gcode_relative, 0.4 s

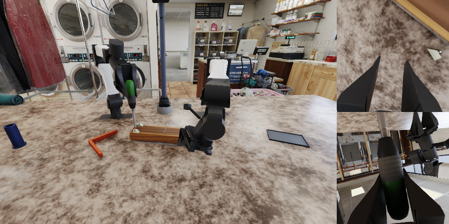R 340 -134 984, 79 47 -40, -52 86 0, 33. L 453 63 821, -10 -44 -89, -21 89 -41, 40. Camera 922 -11 1167, -91 4 -41, 5 100 -1

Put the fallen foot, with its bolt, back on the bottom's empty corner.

T1 G91 G1 X0.0 Y0.0 Z0.0 A0.0 B0.0 C0.0 S22.6
T2 G91 G1 X11.8 Y18.4 Z-11.4 A-0.1 B1.9 C3.8 S40.0
